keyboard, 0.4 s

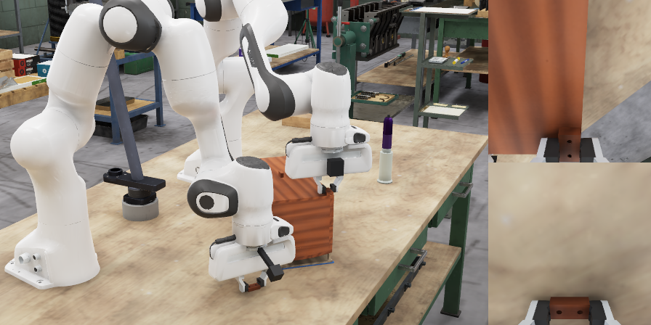R 13 743 1388, 0 100 -1, -87 -1 -49, 31. L 190 571 1530, 0 100 0, 97 0 25, 16. Camera 757, 0 32 95, 100 1 0

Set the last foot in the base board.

R> a1 r4 x31 L> r1 z11
